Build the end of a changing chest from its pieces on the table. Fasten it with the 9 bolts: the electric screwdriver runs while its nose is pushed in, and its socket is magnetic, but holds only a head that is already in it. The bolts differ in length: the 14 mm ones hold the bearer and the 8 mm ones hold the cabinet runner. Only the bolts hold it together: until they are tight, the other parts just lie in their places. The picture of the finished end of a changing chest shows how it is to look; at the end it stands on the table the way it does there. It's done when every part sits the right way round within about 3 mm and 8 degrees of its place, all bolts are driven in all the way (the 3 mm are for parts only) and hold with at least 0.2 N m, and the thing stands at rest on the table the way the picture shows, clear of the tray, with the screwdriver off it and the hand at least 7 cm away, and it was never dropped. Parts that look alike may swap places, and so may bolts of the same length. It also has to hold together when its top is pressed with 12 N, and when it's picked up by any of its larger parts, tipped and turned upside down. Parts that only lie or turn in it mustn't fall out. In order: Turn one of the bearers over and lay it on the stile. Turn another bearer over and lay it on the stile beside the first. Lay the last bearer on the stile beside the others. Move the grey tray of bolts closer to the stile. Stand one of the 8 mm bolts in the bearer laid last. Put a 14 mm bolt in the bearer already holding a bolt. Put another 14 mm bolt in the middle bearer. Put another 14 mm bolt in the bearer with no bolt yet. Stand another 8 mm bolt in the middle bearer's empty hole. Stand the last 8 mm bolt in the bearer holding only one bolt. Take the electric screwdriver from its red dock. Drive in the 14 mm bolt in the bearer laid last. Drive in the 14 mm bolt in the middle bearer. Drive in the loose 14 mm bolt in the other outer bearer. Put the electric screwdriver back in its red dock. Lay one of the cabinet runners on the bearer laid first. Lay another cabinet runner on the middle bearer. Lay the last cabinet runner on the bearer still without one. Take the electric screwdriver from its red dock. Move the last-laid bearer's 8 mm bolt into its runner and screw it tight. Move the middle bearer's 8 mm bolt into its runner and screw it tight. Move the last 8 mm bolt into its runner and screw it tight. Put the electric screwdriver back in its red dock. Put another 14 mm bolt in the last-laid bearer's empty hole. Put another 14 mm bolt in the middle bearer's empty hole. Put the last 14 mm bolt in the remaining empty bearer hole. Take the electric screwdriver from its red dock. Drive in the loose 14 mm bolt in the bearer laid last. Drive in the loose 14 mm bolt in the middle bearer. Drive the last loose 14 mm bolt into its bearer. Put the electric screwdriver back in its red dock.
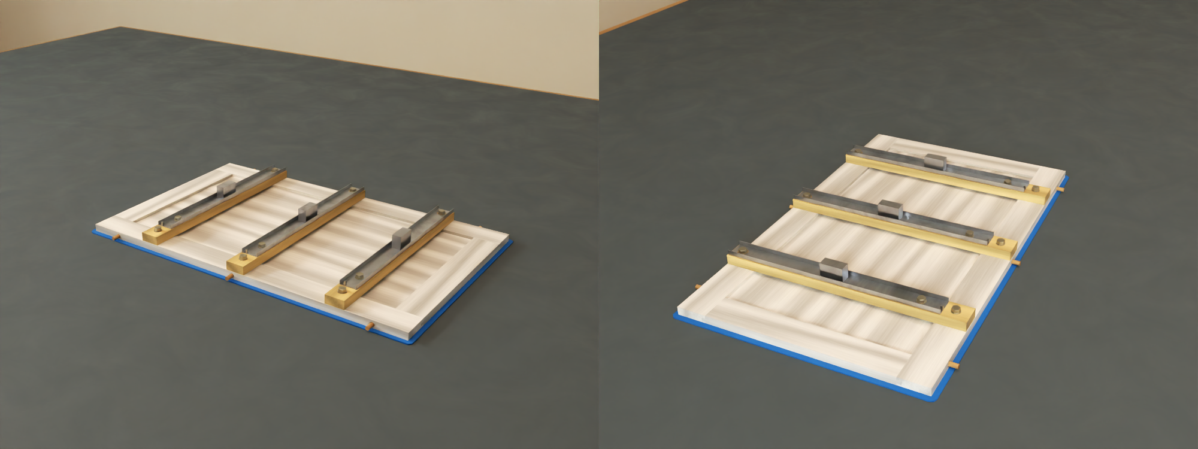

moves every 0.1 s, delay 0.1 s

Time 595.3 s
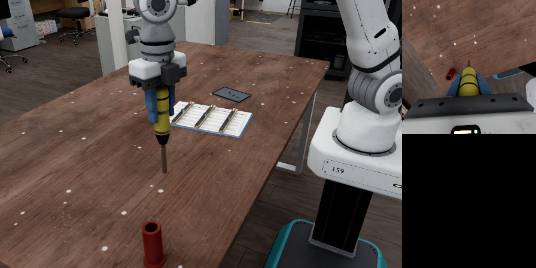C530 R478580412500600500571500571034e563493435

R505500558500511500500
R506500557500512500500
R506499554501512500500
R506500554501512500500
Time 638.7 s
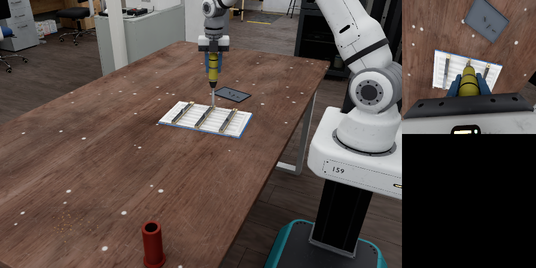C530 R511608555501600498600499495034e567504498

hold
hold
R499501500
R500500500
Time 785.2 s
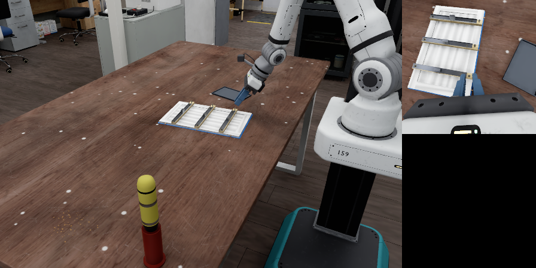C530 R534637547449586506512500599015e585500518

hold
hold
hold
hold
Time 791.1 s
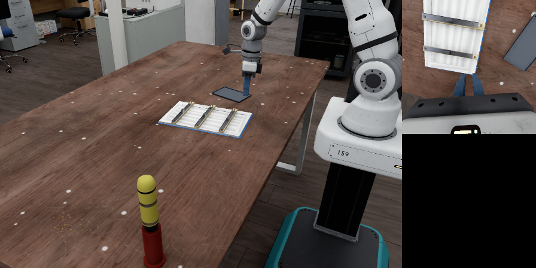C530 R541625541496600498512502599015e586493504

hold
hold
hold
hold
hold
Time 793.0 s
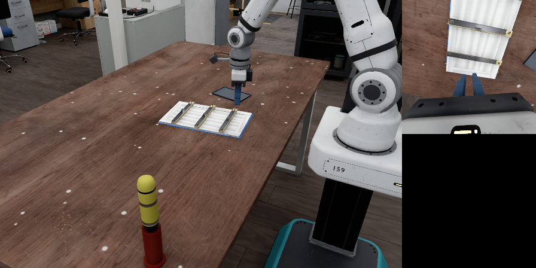C530 R531625521500600501512499599015e574493484

hold
hold
hold
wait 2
B500500500
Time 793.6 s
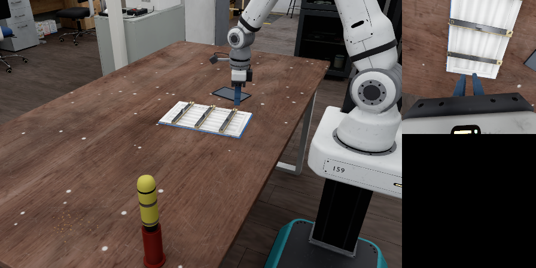C530 R531625521500600501512499599015e575493484

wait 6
R500498500
R499489498
R498478495500499500500
R496468485500498500500
R493464475500496500505
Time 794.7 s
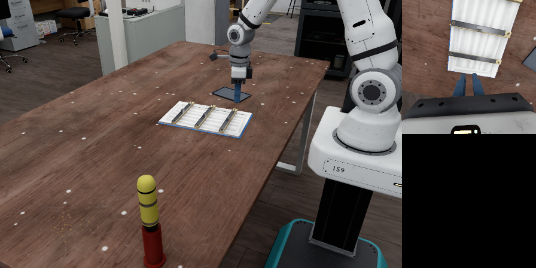C530 R531621520500600501511499599015e577491481

R488465466500494500500
R484469460500493500500
R482474456500493500500
R481478453500492500505
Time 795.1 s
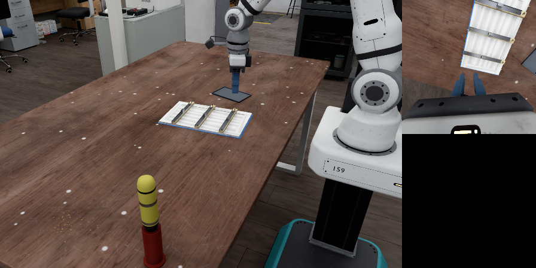C530 R527607507500600501504499600020e584485469

R481480452499491500500
R481481452499491500505
R481483451499491500500
R481484450499491500506
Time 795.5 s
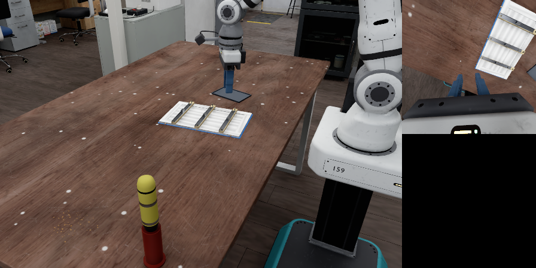C530 R519598488500600501492499600030e588483461

R480485451499491500500
R480486453500491500506
R479488453500491500500
R478490451499492500506
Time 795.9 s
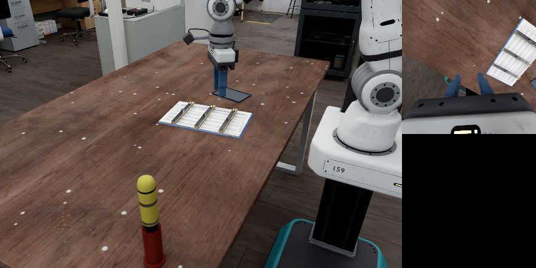C530 R511592468500600501479499598042e588482455

R478492450499492500500
R479493450499492500505
R479493449499493500500
R478493448499494500504
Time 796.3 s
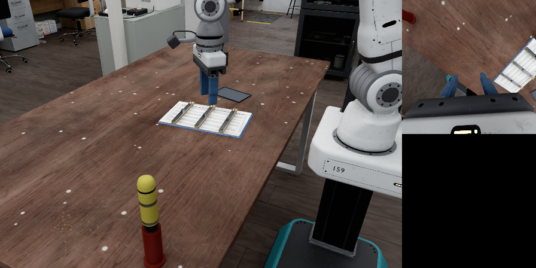C530 R503588448500600501468499595053e584484450

R479494448500494500500
R481495448500494500500
R482495449499495501500
R482495450499496500500
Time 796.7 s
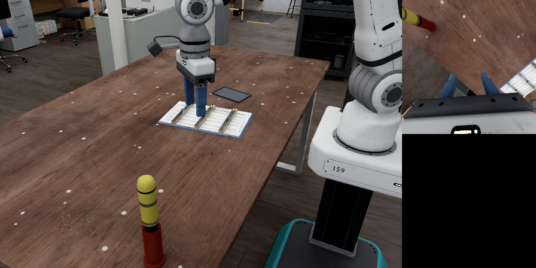C530 R495585427500600502460499592057e576486443

R482495450499496500500
R481496449499496500505
R481497448
R480498447500498500500
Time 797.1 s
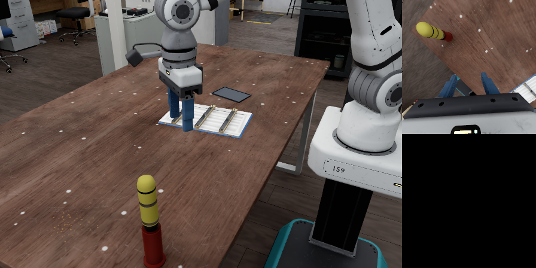C530 R487583406500600501455499589058e569491435

R479500446500498500497
R479502447
R482503453499499501500
R486504460
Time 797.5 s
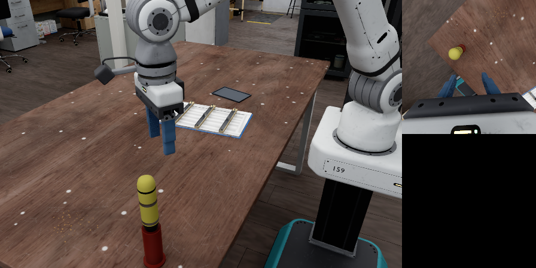C530 R479583384500600501453499588059e559499424

R490506473
R494508484
R497506494
hold
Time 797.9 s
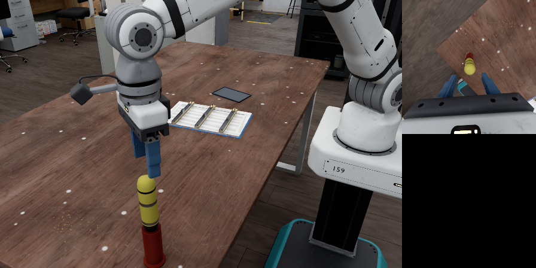C530 R474586372500600501452499588059e553506417

hold
hold
hold
hold
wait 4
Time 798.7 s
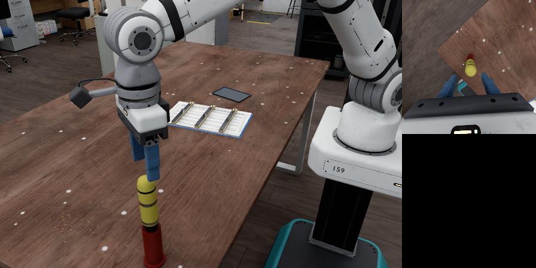C530 R474586372499600500452500588059e553507417

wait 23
R500504501
R498512503
R497521504
R497527503
R499529502
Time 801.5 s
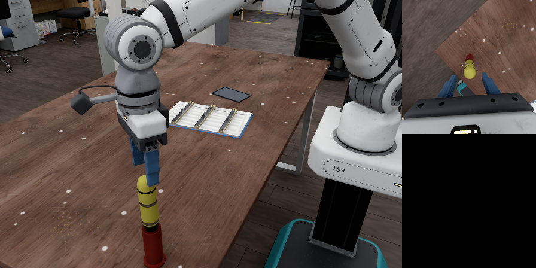C530 R473591373499600500452500588059e552507417

R499529501
R498528501
R496528500
R496525500
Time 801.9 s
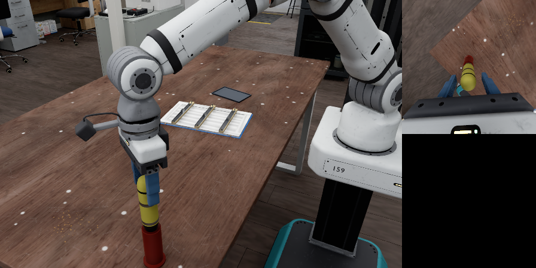C530 R473603373500600500452500588059e549511415

R498519501
R499512501500500500500
hold
hold
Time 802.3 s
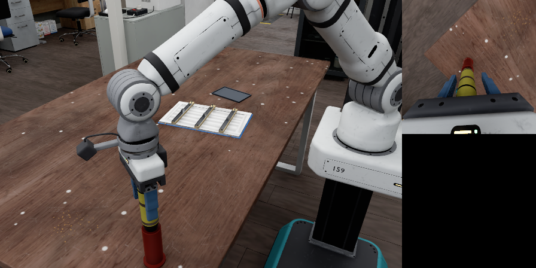C530 R472611373500600500452499588059e546514414

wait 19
R500500500500500500460
R500500500500500500460
R501500500500500500460
R501500500500500500460
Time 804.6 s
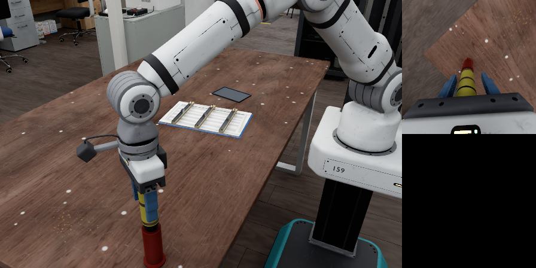C530 R472611373500600500452499588054e546514414

R500499500500500500460
R499500501500500500463
R498500503501500500500
hold
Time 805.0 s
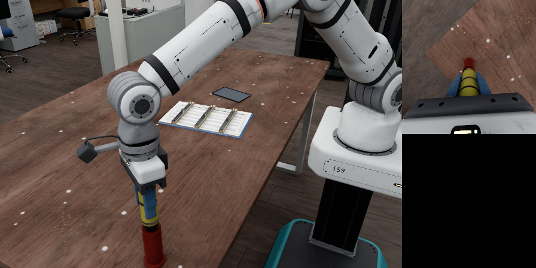C530 R472611372500600499452501588034e546514414

R498495504
R498485504
R499473504
R500463501
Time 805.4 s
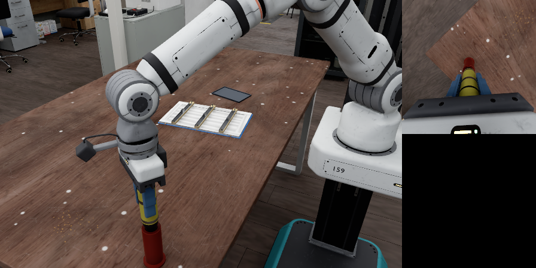C530 R472609373501600500452501588034e546514414

R501459498
R501458498
R501460502
R501466506
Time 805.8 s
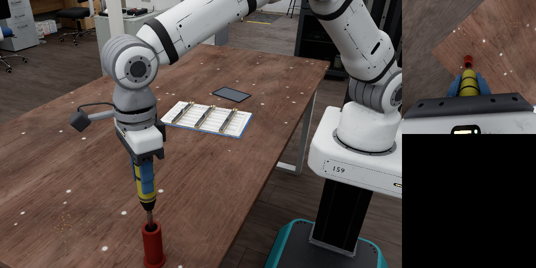C530 R472594373500600501452499588034e550509416

R502473516500502500500
R504480532501505499500
R506485547501508498500
R507489555501509498500
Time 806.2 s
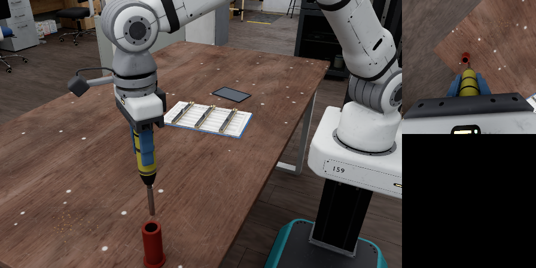C530 R473583379500600501455499589034e553504420

R507493558501509498500
R508495558501509498500
R508497558501510498500
R507498556501510498500
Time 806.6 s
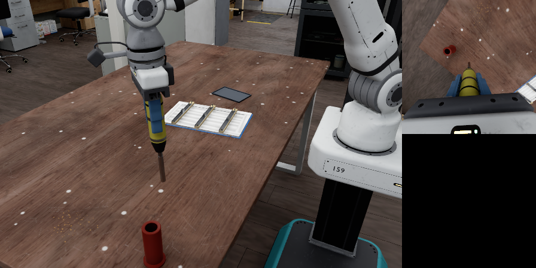C530 R476580402503600502466499594034e558498431

R506499555501511498500
R506500556501511498500
R507500557500511498500
R508500557500511498500
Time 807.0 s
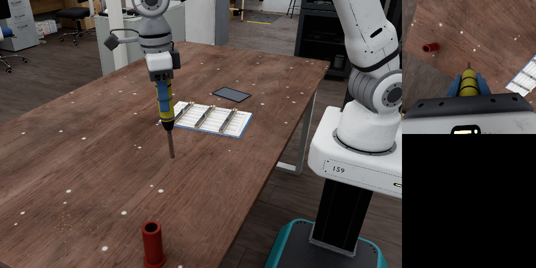C530 R478580425506600502481499598034e562494441

R508501556501512498500
R508503554501512498500
R509504553500512498500
R509503554500512498500
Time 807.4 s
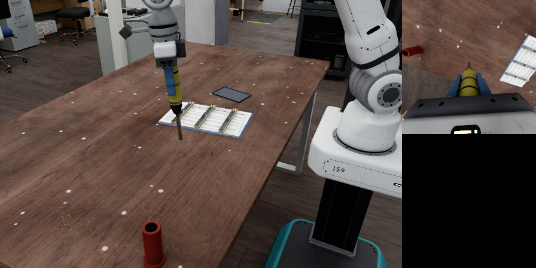C530 R481581448509600501497500600034e564492450

R509503555501512498500
R507504556501512498500
R506505556500512498500
R507504555500512498500
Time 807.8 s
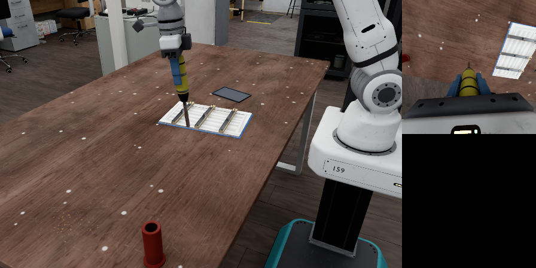C530 R485583470511599499515499599034e564492458

R509505553500512498500
R508506552500512498500
R507509552500512498500
R505512552500512498500
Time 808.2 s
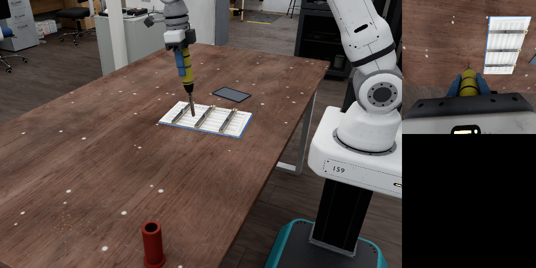C530 R488586492514599496531500595034e562495468

R505514552500511498500
R506516552499510499500
R507519549499509499500
R507520541500508499500
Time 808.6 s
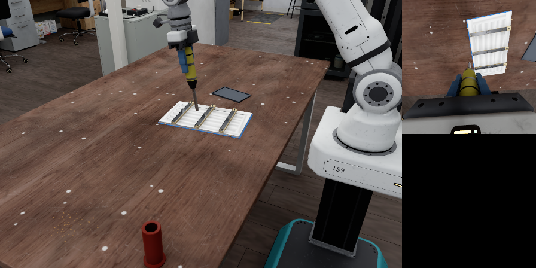C530 R490592514515599493546500589034e558500479

R504520529500506499500
R502517516500503499500
R500512508
R500506502
